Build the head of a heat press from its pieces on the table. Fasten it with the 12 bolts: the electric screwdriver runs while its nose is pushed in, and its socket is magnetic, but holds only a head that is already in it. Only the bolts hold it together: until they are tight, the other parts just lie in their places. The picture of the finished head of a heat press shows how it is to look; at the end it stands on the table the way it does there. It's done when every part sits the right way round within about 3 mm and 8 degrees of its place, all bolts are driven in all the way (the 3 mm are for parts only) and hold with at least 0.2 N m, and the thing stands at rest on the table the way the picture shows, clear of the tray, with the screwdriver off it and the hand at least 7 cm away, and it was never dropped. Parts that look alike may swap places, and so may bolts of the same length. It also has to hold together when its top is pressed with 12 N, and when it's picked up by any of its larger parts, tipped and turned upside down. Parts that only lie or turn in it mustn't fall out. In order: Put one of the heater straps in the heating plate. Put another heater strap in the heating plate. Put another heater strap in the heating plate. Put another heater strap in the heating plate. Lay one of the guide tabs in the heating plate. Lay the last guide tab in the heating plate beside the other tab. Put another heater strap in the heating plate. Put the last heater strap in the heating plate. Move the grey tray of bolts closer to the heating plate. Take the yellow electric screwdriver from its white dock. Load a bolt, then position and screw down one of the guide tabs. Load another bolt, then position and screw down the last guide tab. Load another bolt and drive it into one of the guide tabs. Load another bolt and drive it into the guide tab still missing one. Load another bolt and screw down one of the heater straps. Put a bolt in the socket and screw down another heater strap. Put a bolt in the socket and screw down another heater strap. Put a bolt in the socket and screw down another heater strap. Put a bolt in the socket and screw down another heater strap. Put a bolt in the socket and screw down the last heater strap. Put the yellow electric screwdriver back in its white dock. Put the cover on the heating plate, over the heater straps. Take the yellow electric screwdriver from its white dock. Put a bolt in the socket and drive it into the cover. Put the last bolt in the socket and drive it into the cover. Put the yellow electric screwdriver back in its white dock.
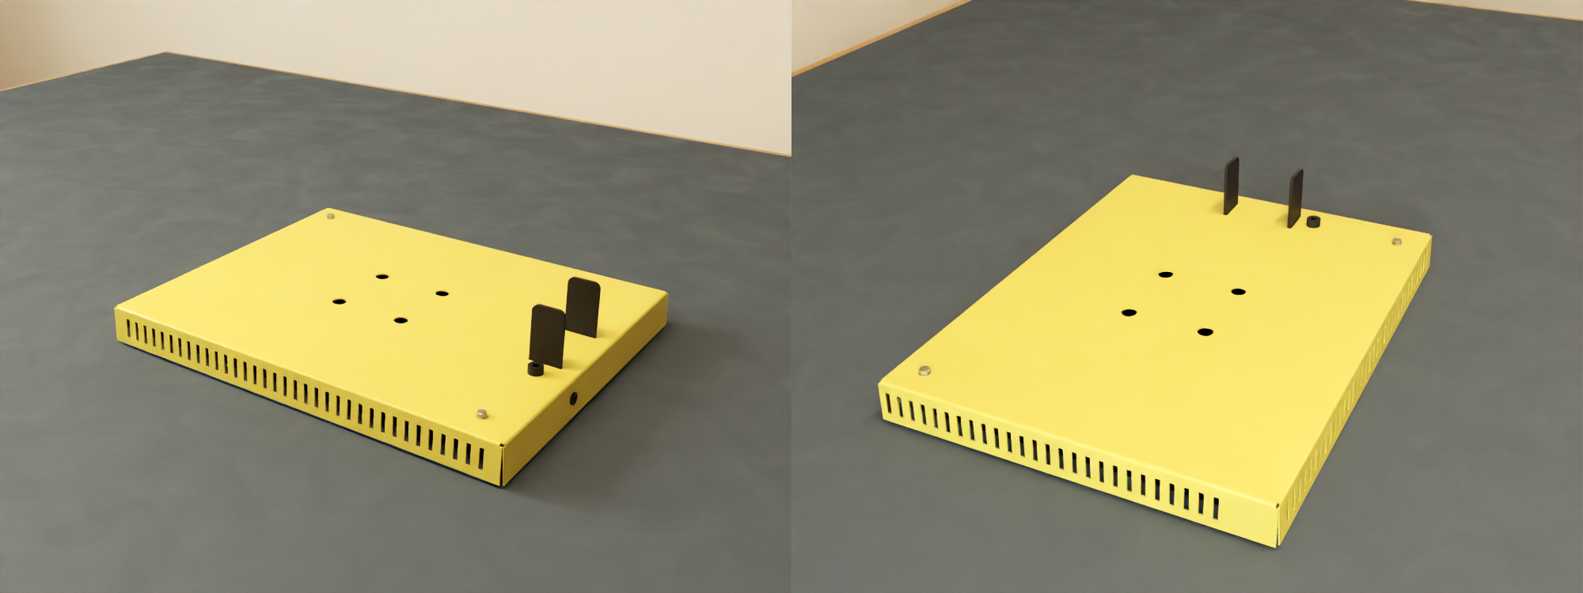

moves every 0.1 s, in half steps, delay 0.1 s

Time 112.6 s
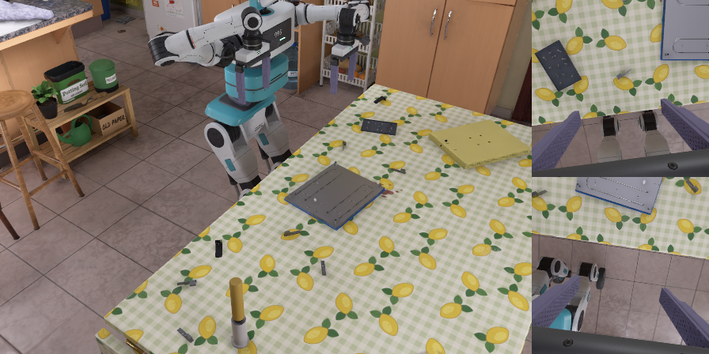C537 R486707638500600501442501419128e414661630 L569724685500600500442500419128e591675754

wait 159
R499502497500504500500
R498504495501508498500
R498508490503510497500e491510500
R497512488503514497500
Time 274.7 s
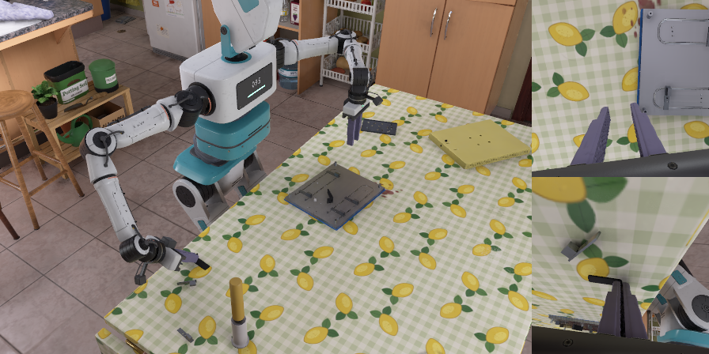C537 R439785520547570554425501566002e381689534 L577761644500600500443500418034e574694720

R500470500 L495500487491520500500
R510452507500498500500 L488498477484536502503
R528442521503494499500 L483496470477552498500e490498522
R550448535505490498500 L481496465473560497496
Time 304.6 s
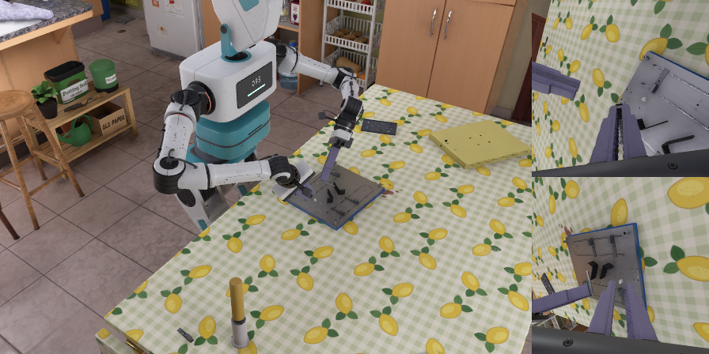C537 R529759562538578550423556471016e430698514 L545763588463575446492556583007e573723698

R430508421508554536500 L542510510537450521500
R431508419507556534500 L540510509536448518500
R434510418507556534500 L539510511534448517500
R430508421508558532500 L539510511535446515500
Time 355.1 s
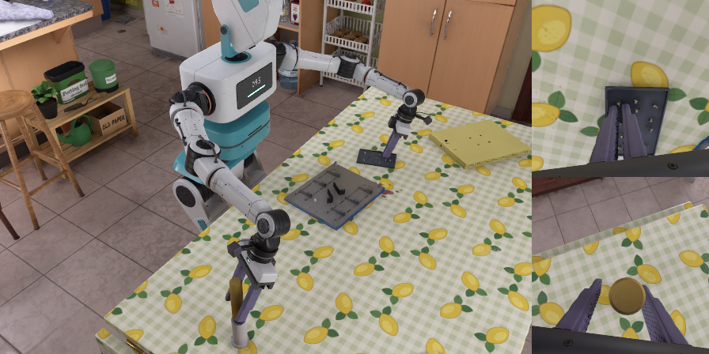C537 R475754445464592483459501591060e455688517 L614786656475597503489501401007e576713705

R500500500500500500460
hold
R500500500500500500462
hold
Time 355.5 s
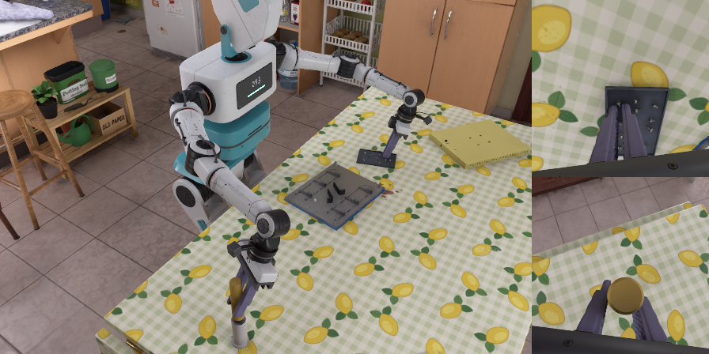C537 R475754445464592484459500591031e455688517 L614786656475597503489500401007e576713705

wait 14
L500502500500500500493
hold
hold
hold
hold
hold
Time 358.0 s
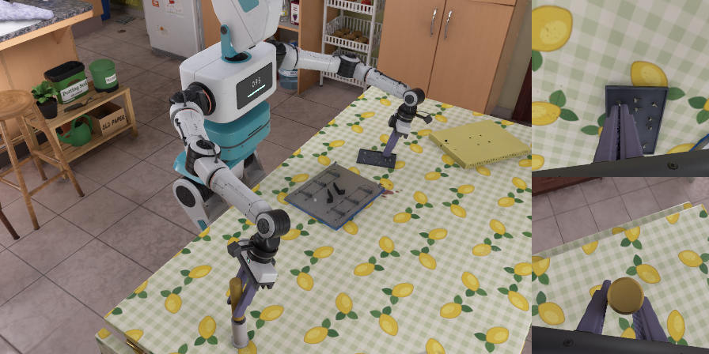C537 R475754445464592484459500591031e455688517 L614785656475597503489500401002e576712705

hold
hold
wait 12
R501500498 L500498500
R503484499 L496484498497502501500
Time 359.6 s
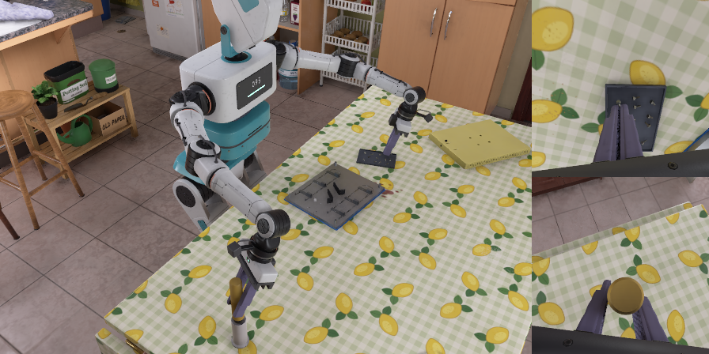C537 R475754445464592484459500591031e455688517 L614784656475597503489500401002e576712705

R502464501 L492468494495506502500
R503436503 L478466481484516502500
R503418503 L458474466471530502500
R502418501 L449486458465538500500
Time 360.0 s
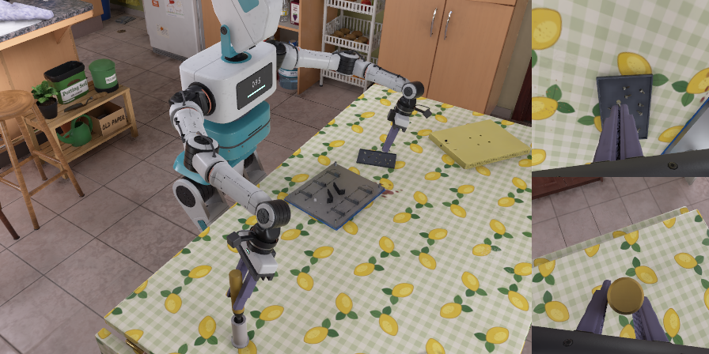C537 R475744446464592483458501591031e454685517 L610778653474597497480492402002e576711708

R500428496 L446492450463538499500
R500436496 L443496446461538498500e486506537
R507442510502494501500 L440496443457542494500
R512450527504488500500 L435494438452546490500
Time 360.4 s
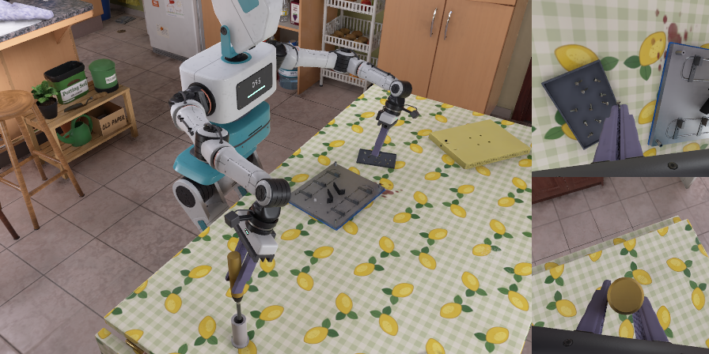C537 R476730445465592484458500591031e461679520 L598776642472593478452467419002e573712717

R516472542507482499500 L436494443453542488500
R524494554509476495500e428478485 L440498452458536486500
R531500564511472494500 L442498452459534484500e481508533
R533498578513466495500 L436494447455538478500
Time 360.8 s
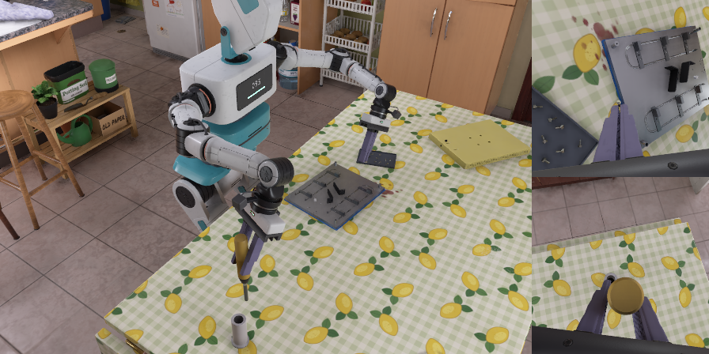C537 R480725455469593483444497583031e449673518 L584775630471585457427451452002e568715725

R539496590514462493500 L430492445449540471500
R543496596514460493500 L429494444447540468500
R545498595514458493500 L429494442446538465500
R545502596513458495500 L430494441447534461500
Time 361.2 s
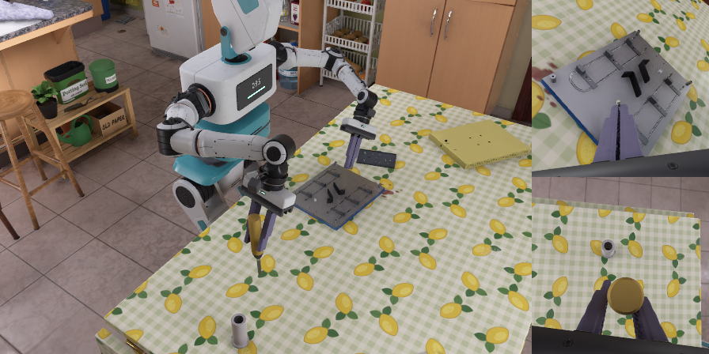C537 R489724474478596483422494563031e438672517 L568774618472571436409460496002e564717732

R545502596511458494500 L428492440449530458500
R546500593510458493500 L435484438454526460500
R550498590510458493500 L447478442463518466500
R552498589510456493500 L466478452478510479500
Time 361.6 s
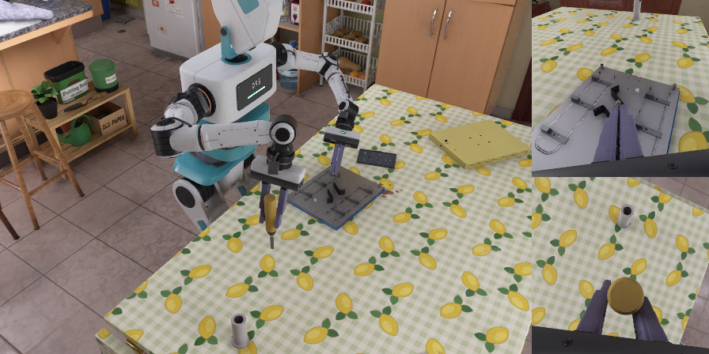C537 R500725494488598484406494534031e435672517 L553771605474552419404492526002e560724733

R552498591508456492500 L484482467492504492500
R548498594506456492500e514490504 L494488484
R545498596503458493500 L498496495
R547500597503458493500
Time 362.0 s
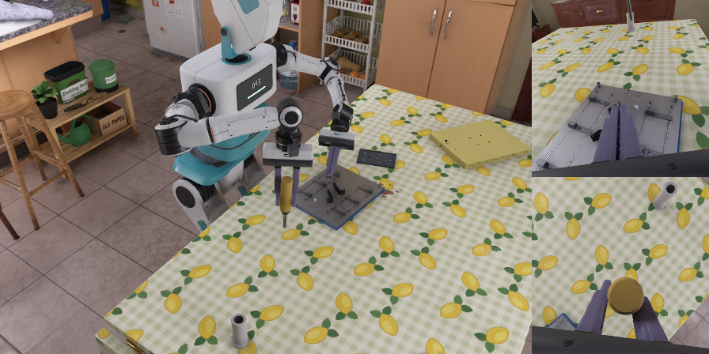C537 R511724514498599486400499501031e438671517 L550768599475549416404500529002e560728730

R549502596503456493500
R548502594501456492500
R546502593500458491500e537488510
R545500595499458493500 L501500503498500499500
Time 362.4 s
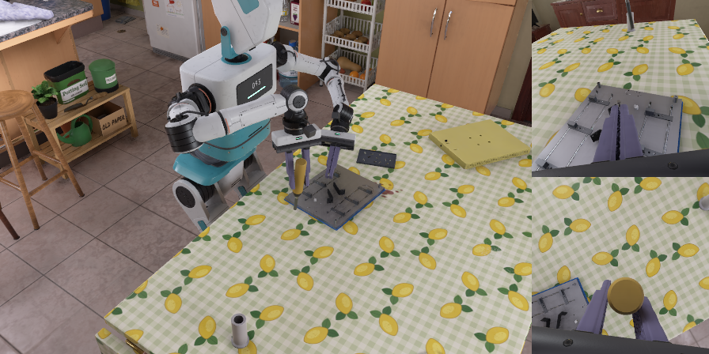C537 R521725535509599487405504469031e445670518 L550768599475549416404500529002e560728729

R545498595497458492500
R545500596495456491500 L500500500
R544500594495456491500e549486522
R543494589495458491500
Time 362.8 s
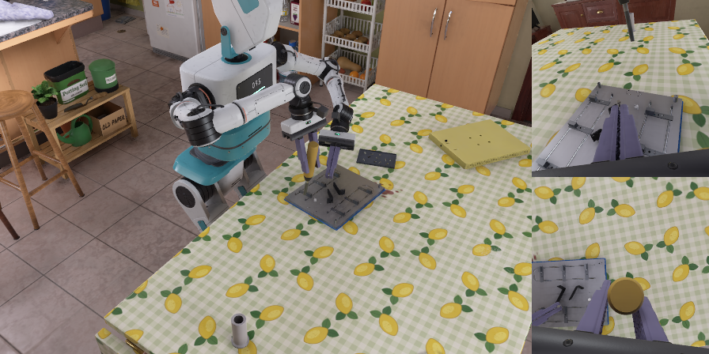C537 R532726556518598488421507440031e455667522 L550768599475548416404501529002e560728730

R543490585493458490500
R546494588491458490500
R549498592491458491500
R548498594491460491500
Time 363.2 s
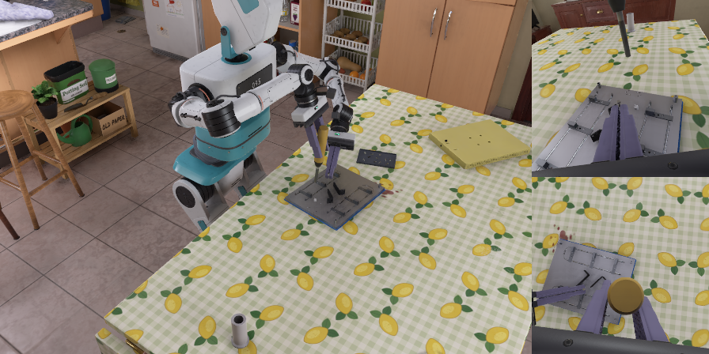C537 R542725575528595489445507417031e468665528 L550768599475548416404501529002e560728730

R543496589489460491500e556486547
R537496580489464491500
R532500565492472492500
R524514539495482496500
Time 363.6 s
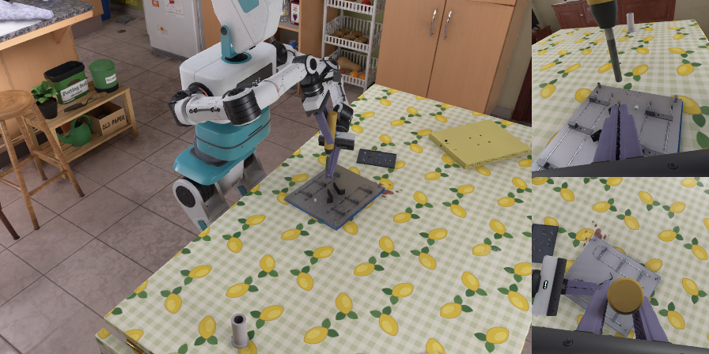C537 R551725594537592491470502405031e481662538 L550768599475548416404501529002e560727730

R514522517497490497500
R506516505
hold
hold
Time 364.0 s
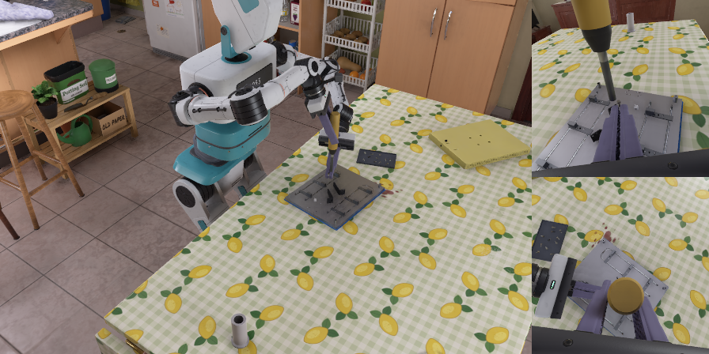C537 R554728598539592491477501403031e485664541 L550768599475548416404501529002e560727730

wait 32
L502498501
L506496501
L513492499
L509490500
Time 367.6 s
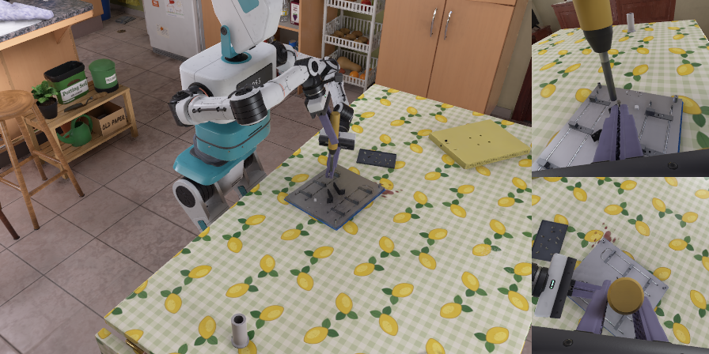C537 R554728598539592491477501403031e485664541 L551768599475548416404500529002e560727730

R497498501500504500500 L502490501
R496498498500526500500 L501490503
R497498497500548500500 L501490503
R496500494500558500500
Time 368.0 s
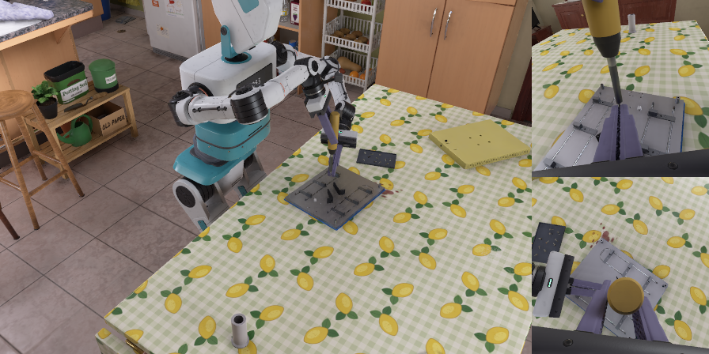C537 R554728598538592488469501405031e486663543 L552766599475548416404501529002e560726730

R495502496500560500500
R495502496500558500500e523484547
R495502498500558500500
R495502498500558500500
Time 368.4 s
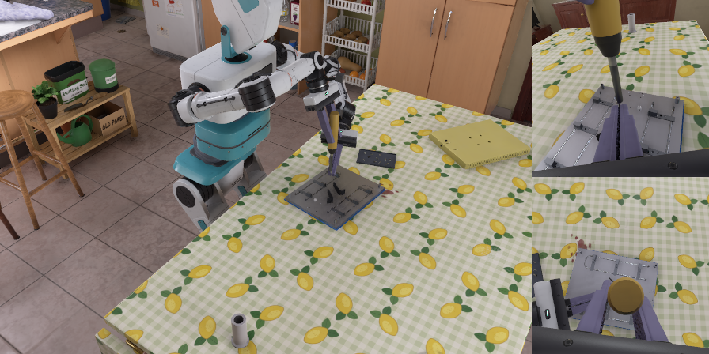C537 R553728597529592473431501428031e491659553 L552766600475549416404500529002e560726730

R496504498500558500500
R496504498500560500500
R495502498500560500500
R495502498500558500500
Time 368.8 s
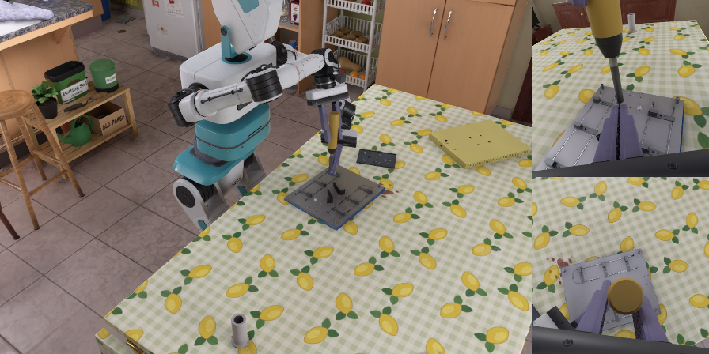C537 R552728596514592463406501466031e496659562 L552765600475549416404501529002e560726730

R496504500500554500500
R497504501500534500500
hold
hold
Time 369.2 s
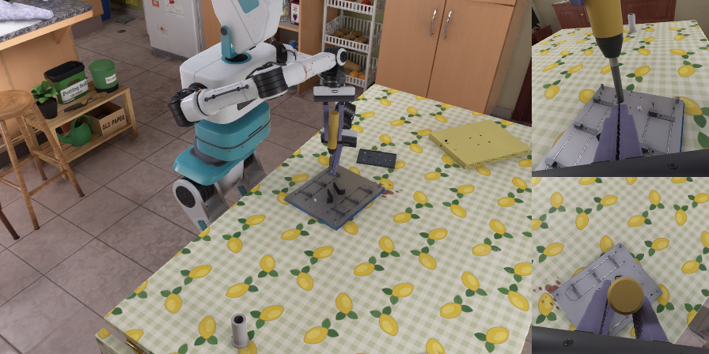C537 R551728596499592461400501503031e500660569 L552766600475549416404500529001e560726730

hold
hold
hold
hold
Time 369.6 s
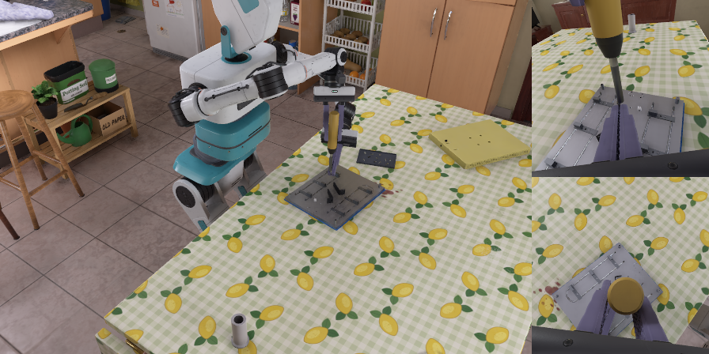C537 R551728596499592460400501503031e500660569 L552765599475549416404501529001e560726730

hold
L497498501
L495502502
L495504502
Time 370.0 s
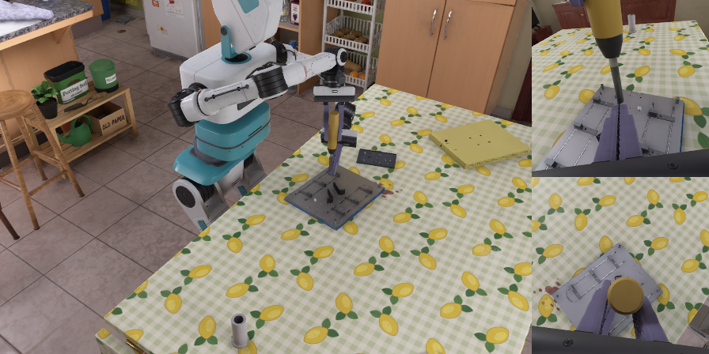C537 R551728596499592461400501503031e500660569 L552765600475548416404501529001e560726730

hold
R502500501501484498500 L499500502
R504498500500460500500 L502494501
R504498502500444500500 L500492500
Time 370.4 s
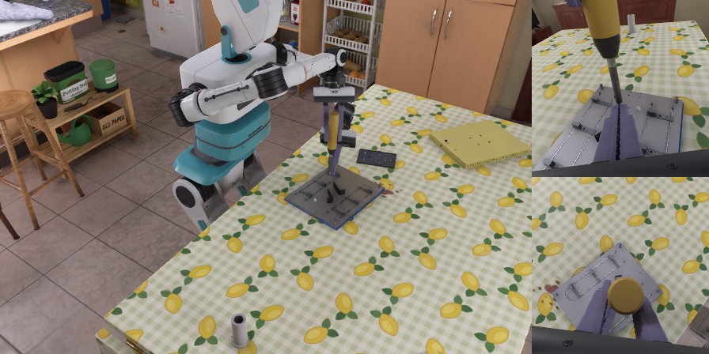C537 R551728596501592461400501498031e499660568 L551766600475548416404501529002e560726730

R502500501500440500500
R504502502499442502500
R504502502499442502500e479496462
R503502503499442502500
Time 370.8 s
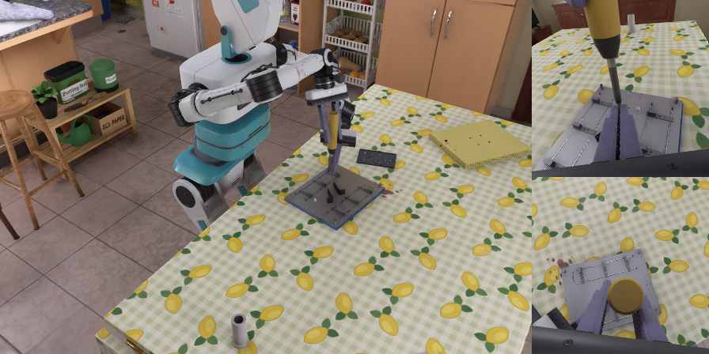C537 R552728596519592465410501456031e495659560 L551765600475549416404500529002e560726730

R501502503499442502500
R503502503499442502500
R503502503499442502500
R503502503499442502500
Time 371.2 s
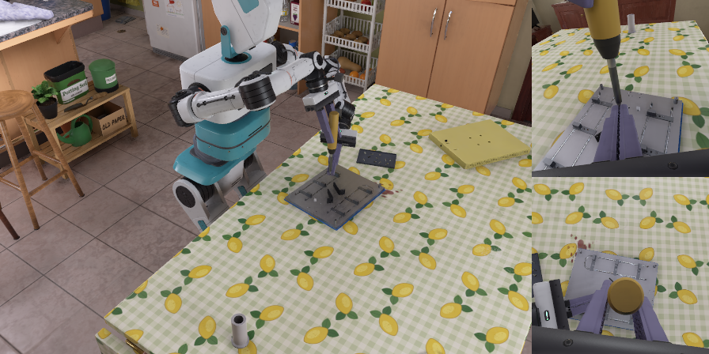C537 R553728597532591476439501421031e490659551 L551765600475548416404500529001e560726730

R502502505502442501500
R501502503502456501500
R499502502500480500500
hold
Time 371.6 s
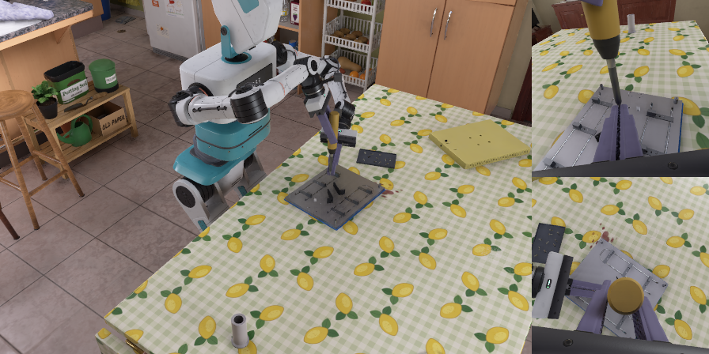C537 R554728598539591491475501403031e485664542 L551765600475549416404500529002e560726730

hold
hold
hold
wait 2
R500502500499504502500
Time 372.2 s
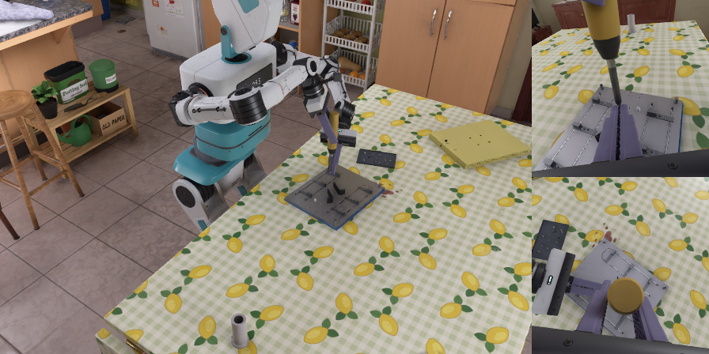C537 R554728598540591491477501403031e485664541 L551765600475549416404501529002e560726730

R499502497501522503500
R498502495502540501500
R497502497500548500500
R497502497500550500500
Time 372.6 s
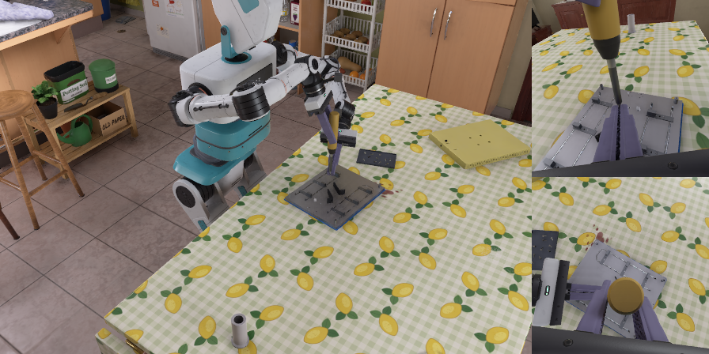C537 R553728598537592484459501409031e487662544 L551765600475549416404500529001e560726730

R499502497500548500500
R499500497500546500500
R499500497500530500500
Re502494510
